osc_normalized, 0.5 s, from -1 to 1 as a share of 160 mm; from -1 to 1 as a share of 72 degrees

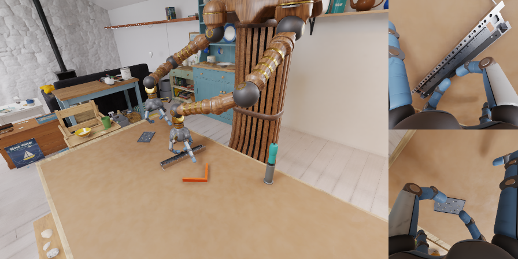R 520 -437 139, 0 0 -100, 100 8 0, 48, tips 0 -34 163, 144 0 159, 0 34 163, -140 0 163. L 564 -131 33, 1 0 -100, 98 -19 1, 25, tips 0 22 163, 146 0 158, 0 -22 163, -145 0 158. Base. Camera 1161 658 737, -59 -65 -49, -71 70 -7

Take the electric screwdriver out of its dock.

[0.000, 0.000, 0.000, 0.000, 0.000, 0.000, 0.51, 0.000, 0.000, 0.000, 0.000, 0.000, 0.000, 0.000, 0.000, 0.000, 0.000, 0.000, 0.000, 0.005, 0.001, 0.223, 0.000, 0.000, 0.000, 0.70, 0.000, 0.008, 0.000, 0.000, 0.000, 0.000, 0.000, -0.006, 0.000, -0.005, 0.000, -0.007, 0.000, 0.000, 0.000]
